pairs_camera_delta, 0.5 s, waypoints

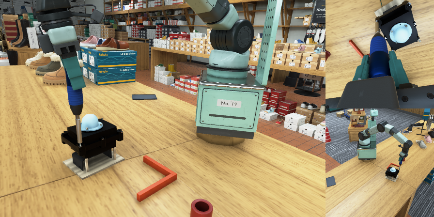R -204 -64 537, 15 90 42, -49 -30 82, 34. Camera 389, 4 -95 -32

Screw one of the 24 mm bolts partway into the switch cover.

position x=+0 y=+1 z=+0 rotation rx=-0.1 ry=+0.0 rz=-0.1 grip=-10
